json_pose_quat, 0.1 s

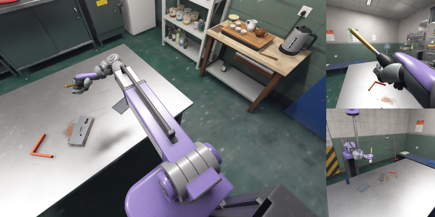R 616 157 345, -34 69 -64, 61 68 40, 0, tips 36 65 102, 19 31 73, 6 29 74, -8 26 69, -20 27 70. Base. Head -38 55. Camera 14 127 894, 45 -35 -82, -61 -79 0
{"arm": {"position": [0.616, 0.157, 0.345], "rotation": [0.284, -0.249, -0.871, -0.313], "gripper": 0.000, "thumb": [0.036, 0.065, 0.102], "index": [0.019, 0.031, 0.073], "middle": [0.006, 0.029, 0.074], "ring": [-0.008, 0.026, 0.069], "little": [-0.020, 0.027, 0.070]}, "base": [0.000, 0.000, 0.000], "head": [-0.662, 0.960]}

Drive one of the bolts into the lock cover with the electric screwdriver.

{"arm": {"position": [0.633, 0.134, 0.321], "rotation": [0.265, -0.295, -0.889, -0.230], "thumb": [0.034, 0.070, 0.100], "index": [0.020, 0.030, 0.059], "middle": [0.006, 0.030, 0.074], "ring": [-0.008, 0.029, 0.054], "little": [-0.018, 0.027, 0.047]}}
